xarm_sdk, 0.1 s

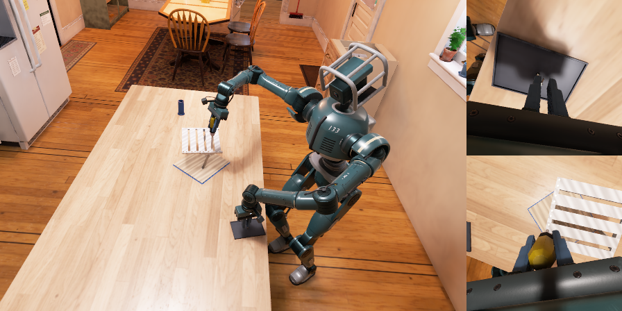R 499 -343 290, 29 2 -96, 8 -100 0, 28. L 516 81 35, 0 -1 -100, 99 -16 0, 12. Base. Camera 1070 781 1180, -41 -65 -64, -88 47 9
right.set_servo_cartesian([498.7, -343.2, 290.3, -180.0, -16.9, 4.4])
right.set_gripper_position(213)
left.set_servo_cartesian([516.3, 80.9, 35.1, -179.9, 0.3, 80.5])
left.set_gripper_position(90)
base.move(0.0, 0.0, 0.0)

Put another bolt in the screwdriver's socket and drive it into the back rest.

right.set_servo_cartesian([498.9, -343.1, 288.2, -180.0, -16.9, 4.4])
right.set_gripper_position(112)
left.set_servo_cartesian([516.1, 81.2, 31.1, -180.2, 0.2, 80.4])
base.move(-0.1, -0.2, 0.0)
